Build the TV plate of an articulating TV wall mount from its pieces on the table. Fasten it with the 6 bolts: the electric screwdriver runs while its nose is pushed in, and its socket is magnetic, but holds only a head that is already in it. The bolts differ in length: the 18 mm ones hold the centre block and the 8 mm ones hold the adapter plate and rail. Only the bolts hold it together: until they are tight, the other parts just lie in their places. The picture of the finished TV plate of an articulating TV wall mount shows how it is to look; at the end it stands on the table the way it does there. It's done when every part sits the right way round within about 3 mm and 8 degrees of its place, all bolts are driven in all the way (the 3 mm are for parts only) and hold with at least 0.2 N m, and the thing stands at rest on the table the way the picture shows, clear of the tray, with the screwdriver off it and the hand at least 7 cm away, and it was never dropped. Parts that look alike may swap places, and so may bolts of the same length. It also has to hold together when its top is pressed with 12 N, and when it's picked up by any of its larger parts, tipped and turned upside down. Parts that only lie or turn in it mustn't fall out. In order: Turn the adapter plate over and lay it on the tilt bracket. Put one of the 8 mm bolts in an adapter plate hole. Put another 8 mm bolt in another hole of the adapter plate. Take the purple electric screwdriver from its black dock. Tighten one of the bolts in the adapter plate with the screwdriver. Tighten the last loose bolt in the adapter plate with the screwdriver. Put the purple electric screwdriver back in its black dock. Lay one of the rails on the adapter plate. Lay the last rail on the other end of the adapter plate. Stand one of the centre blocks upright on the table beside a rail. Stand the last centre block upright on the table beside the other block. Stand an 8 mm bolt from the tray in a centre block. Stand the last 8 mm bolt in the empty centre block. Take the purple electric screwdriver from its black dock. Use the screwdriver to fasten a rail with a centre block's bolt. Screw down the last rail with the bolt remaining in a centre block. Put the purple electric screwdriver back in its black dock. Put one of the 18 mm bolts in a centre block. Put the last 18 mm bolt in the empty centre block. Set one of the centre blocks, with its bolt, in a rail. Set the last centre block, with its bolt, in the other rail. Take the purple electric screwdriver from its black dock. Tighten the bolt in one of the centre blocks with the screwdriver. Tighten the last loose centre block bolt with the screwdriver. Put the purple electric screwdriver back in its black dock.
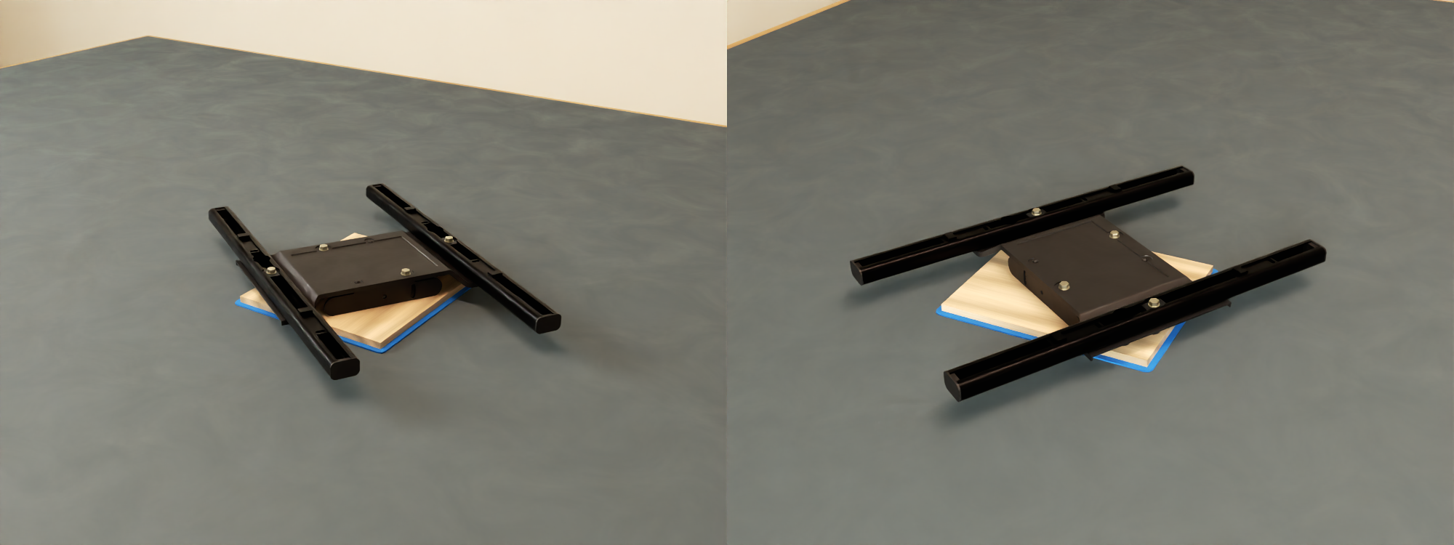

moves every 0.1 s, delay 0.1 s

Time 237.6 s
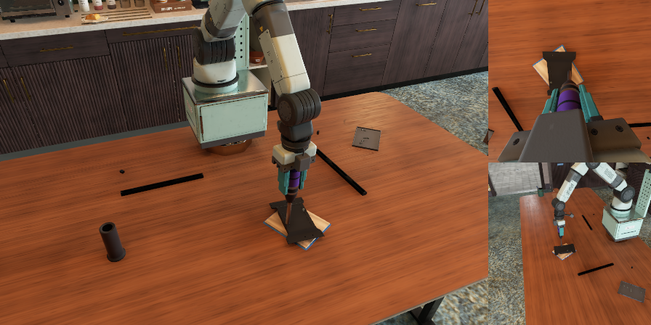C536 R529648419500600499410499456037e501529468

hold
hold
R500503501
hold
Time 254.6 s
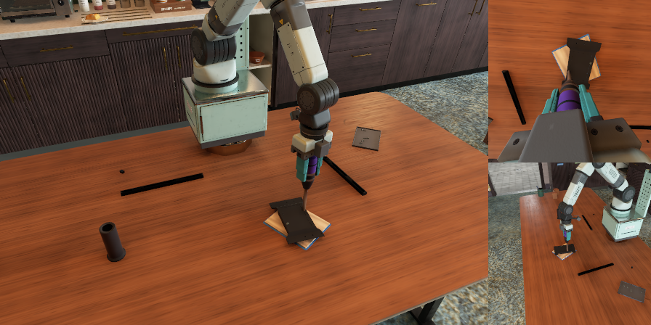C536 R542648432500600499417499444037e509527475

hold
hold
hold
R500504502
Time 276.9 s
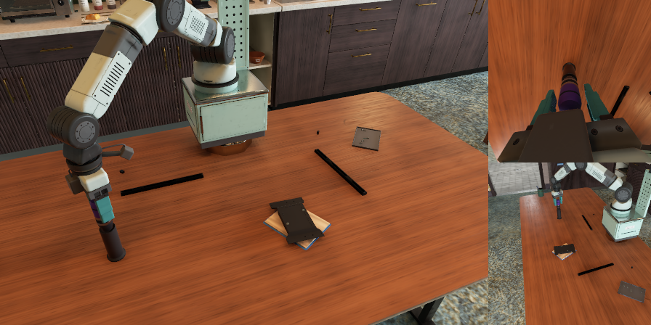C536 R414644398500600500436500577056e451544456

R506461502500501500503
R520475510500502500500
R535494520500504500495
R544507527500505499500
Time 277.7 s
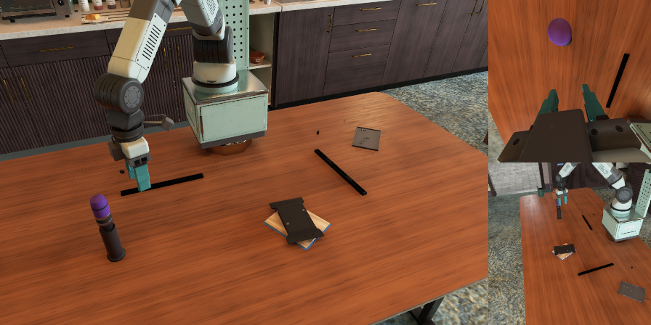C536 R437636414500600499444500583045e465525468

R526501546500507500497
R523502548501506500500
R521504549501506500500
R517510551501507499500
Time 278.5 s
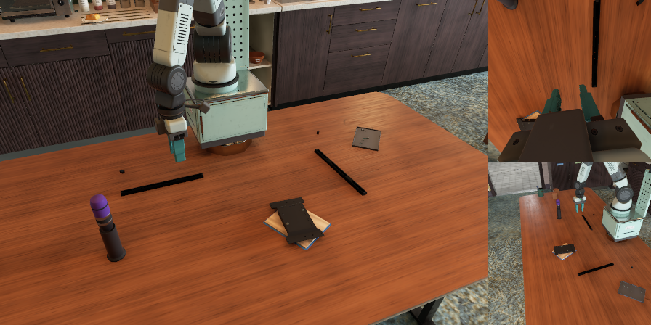C536 R452645453500600499459501591038e471512484

R495543533501504500497
R495544532500503500500
R495542531500503500500
R496538526500503500500
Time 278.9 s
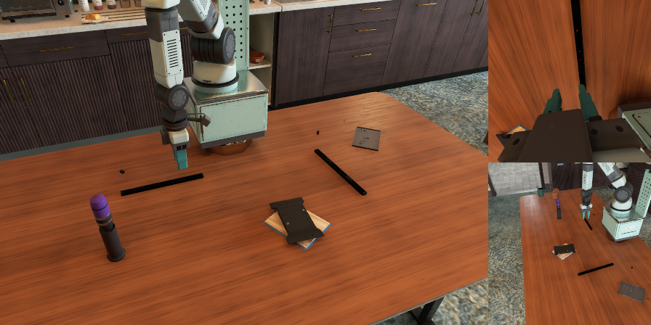C536 R450663467500600500464500593035e455521475

R497534520
R498526512
R499519505500501500503
R500510501
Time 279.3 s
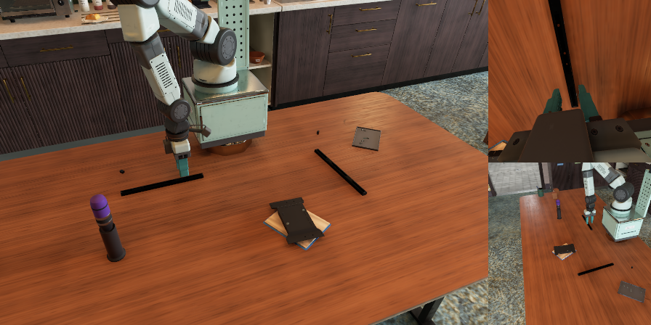C536 R449676474500600500466500594035e437536468

R500504500
R500500500500500500497
hold
R500500500
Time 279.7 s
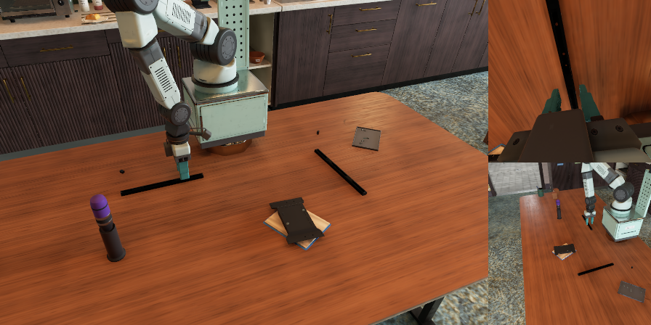C536 R449678474500600500467500594034e435539467

hold
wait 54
R500500500500500500494
R500502500
R500504500
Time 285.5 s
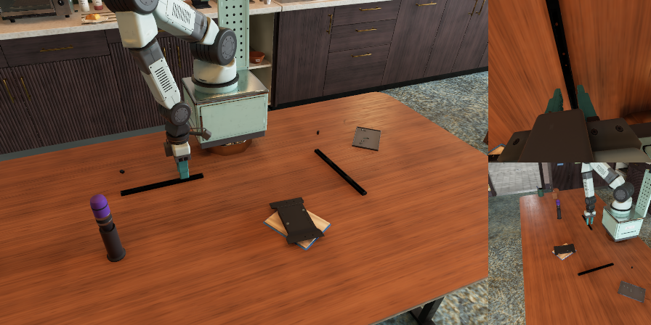C536 R449678474500600500467500594028e435539467

R500506501
R500506501
R500506500
R500506500
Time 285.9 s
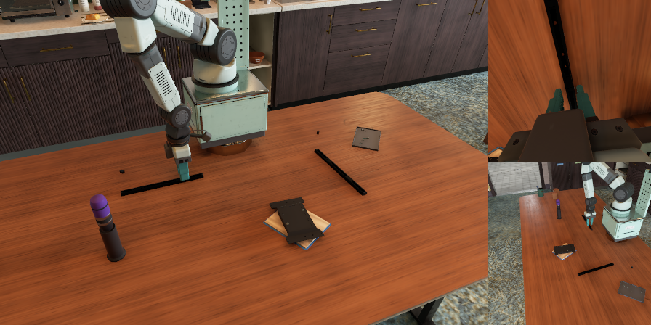C536 R449680474500600500467500594028e433542466

R500506500
R500506500
R500506500
R500505500
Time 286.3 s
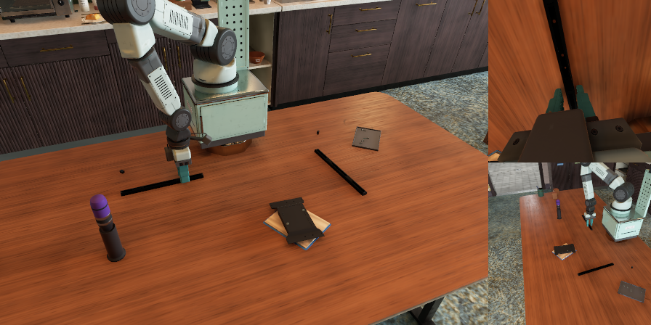C536 R449683474500600500467500594028e432544465

R500505500
R500504500
R500503500
R500502500
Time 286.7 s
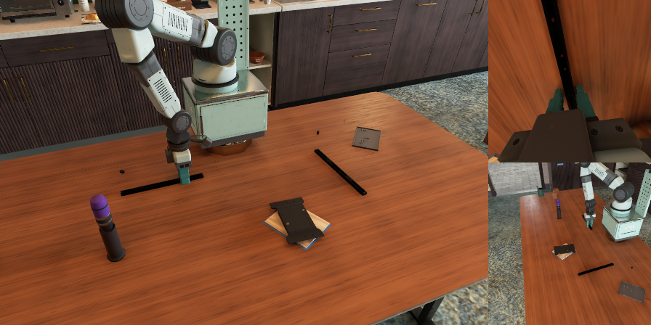C536 R449685474500600500467500594028e431547464

R500502500
R500502500
R500502500
R500502500
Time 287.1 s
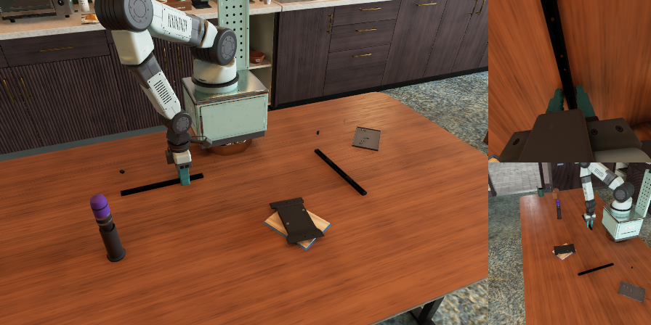C536 R449685474500600500467500594028e431548463

R500500500
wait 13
R500500500500500500472
hold
hold
hold
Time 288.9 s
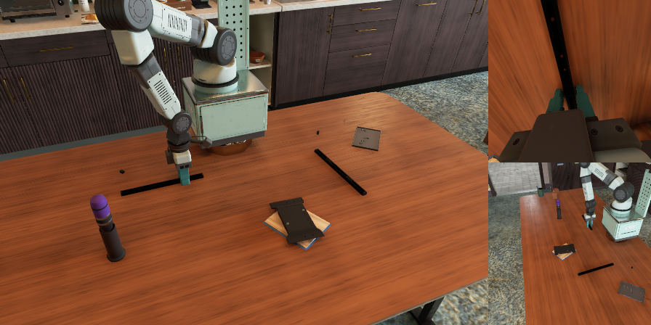C536 R449685474500600500467500594020e431548463

hold
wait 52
R500495500
R500488500
R505482495
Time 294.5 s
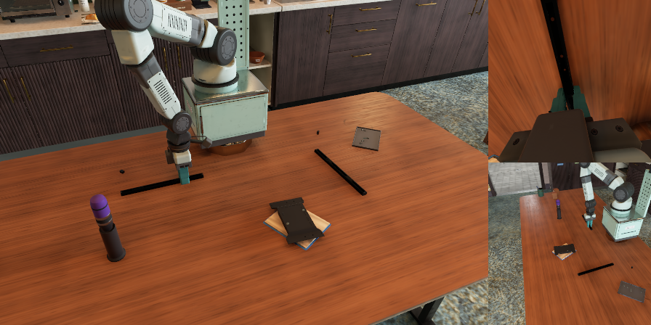C536 R449685474500600500467500594018e431547464

R513480487
R521484476500501500500
R527490467
R534494464500501500500
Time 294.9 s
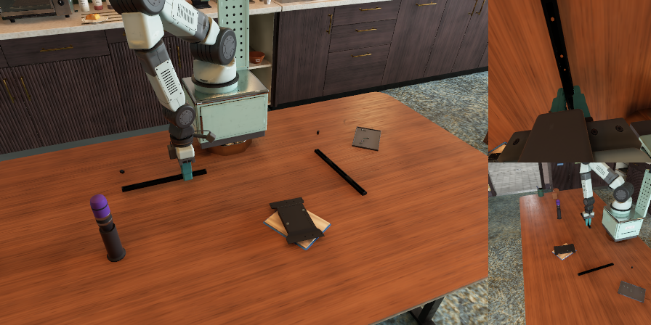C536 R454678469500600500467500594018e441538464

R540496464
R543496468499501500500
R545497472499502500500
R547496476
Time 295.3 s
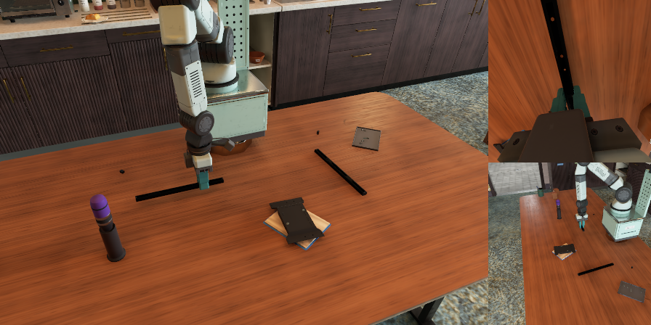C536 R469676455500600500468500595018e464535459

R547495479500501500500
R547495482
R549497484
R551498489500501500500
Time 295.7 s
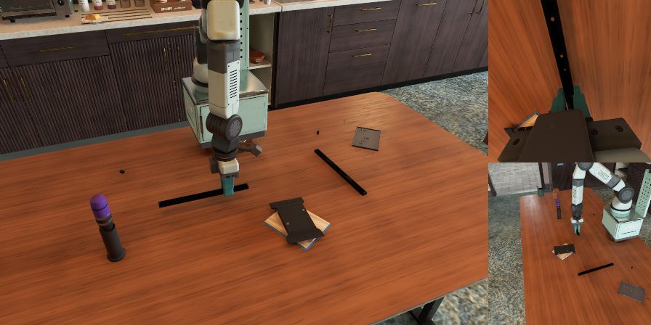C536 R488674446500600500471500596018e491535460

R550498493
R552497496500501500500
R552497498
R553496502499501500500
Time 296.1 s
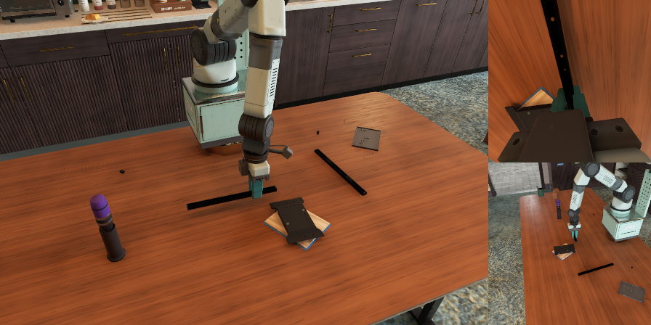C536 R510673443500600500472500596018e514537468

R553495505
R553496507500501500500
R551498508
R545502508500501500500
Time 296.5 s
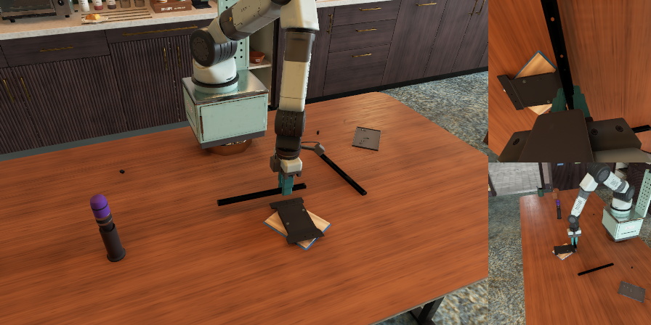C536 R531671444500600500473500596018e532539481

R537506506
R524509503
R512512501
R504510500
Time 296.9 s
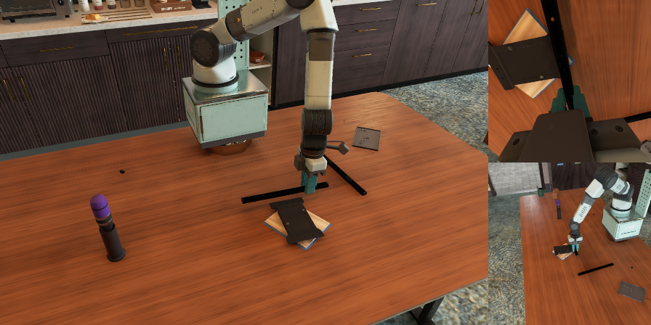C536 R547673447500600500474500597018e541544488

hold
hold
hold
hold
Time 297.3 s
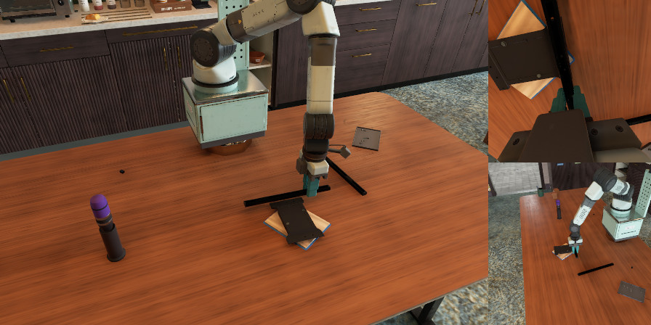C536 R548676447500600500474500597018e542546487

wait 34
R499501500
R499504499
R499507499500501500500
R499508499
R499507500
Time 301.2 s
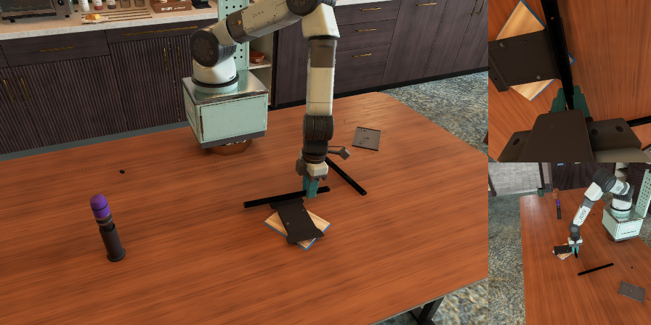C536 R548677447500600500474500597018e542547486

R499504500
hold
hold
R500500500
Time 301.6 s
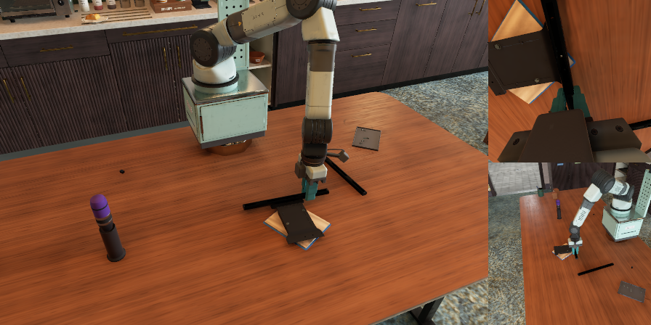C536 R547679447500600500475500597018e542548485

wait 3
R501502500
R501503500
R500504500
R500504500
R500504500
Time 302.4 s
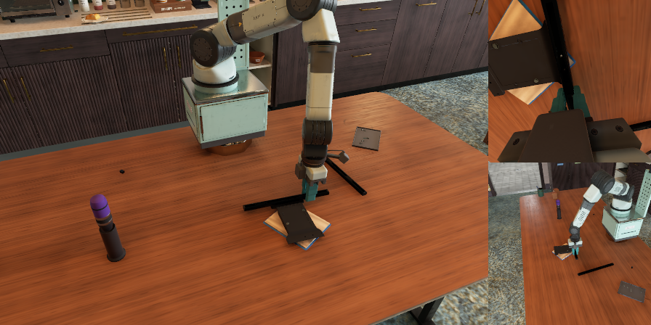C536 R547680447500600500475500597018e542549485

R500504500
hold
R500500500
hold
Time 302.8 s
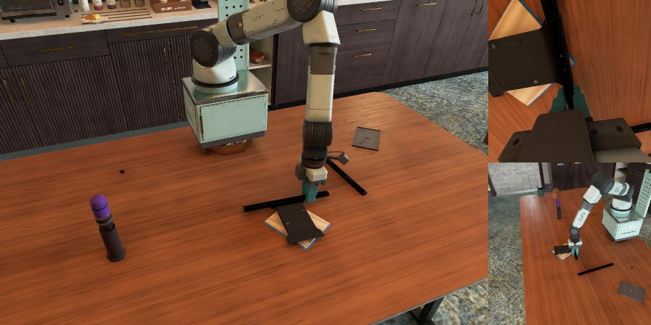C536 R547681447500600499475501597018e543550484

hold
hold
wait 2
R500500500500500500514
R500500500500500500512
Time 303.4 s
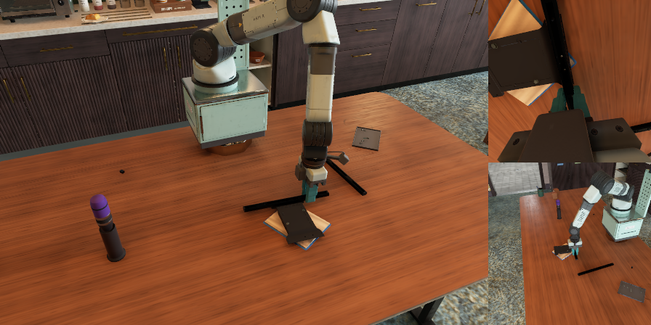C536 R547681447500600500475500597018e543550484

hold
hold
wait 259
R500499500
R500494500
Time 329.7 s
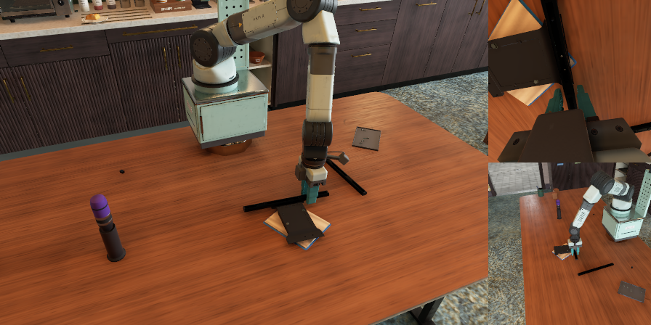C536 R547681447500600500475500597030e543550484

R501487501500499500500
R505484506500494500500
R510486512500488500500
R513489517500483500500
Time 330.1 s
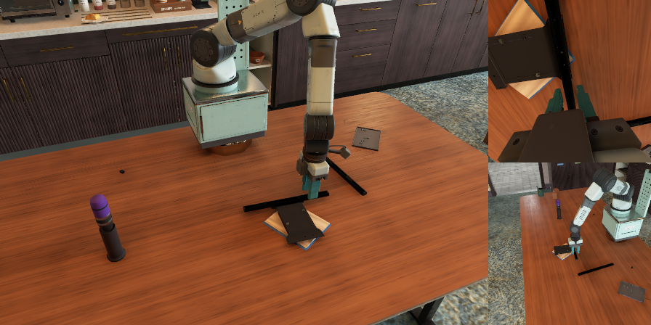C536 R549676448500600500469501595030e542547487

R514492518500482500500
R514493518500481500500
R514494519500481500505
R512495520500481500500
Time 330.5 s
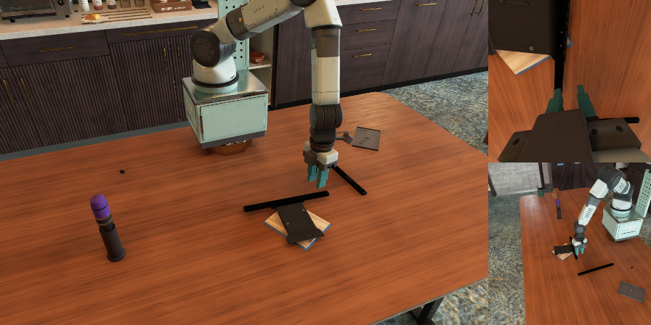C536 R555673456500600499446501584030e543542492

R513496521500481500500
R512496520500481500497
R511497520500481500500
R510498520500482500500
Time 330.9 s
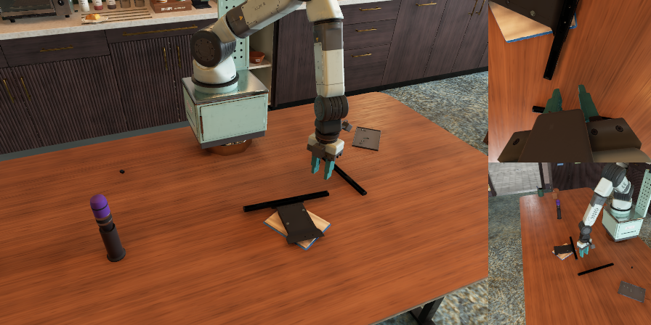C536 R560671464501600499425501566035e543539497

R510498520500482500500
R510499520500481500500
R510500521500481500500
R510501522500481501500
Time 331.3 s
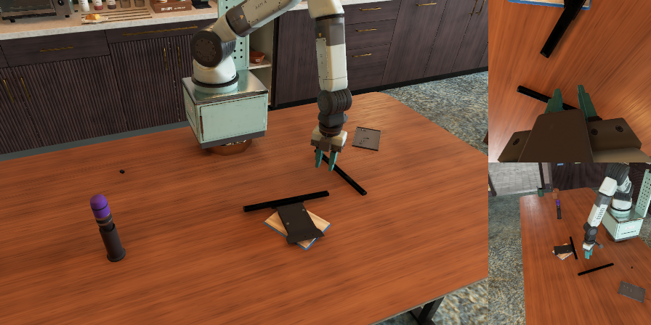C536 R564670473501600499410501543032e544538501

R509501521500481500500
R509501521501481500500
R509501521501481500504
R509501521500481500500
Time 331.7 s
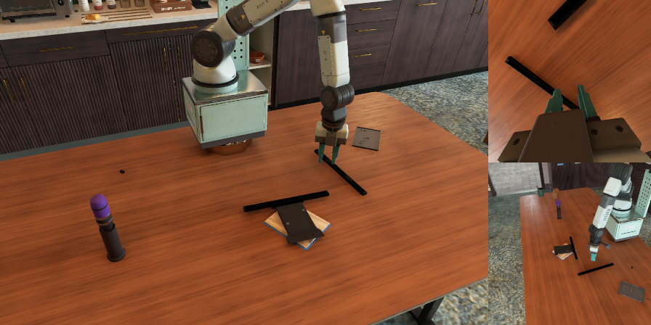C536 R568671481500600500402500517032e545537505

R507502521500482500500
R506502521500482500500
R505502521500481500500
R505502521500481500500
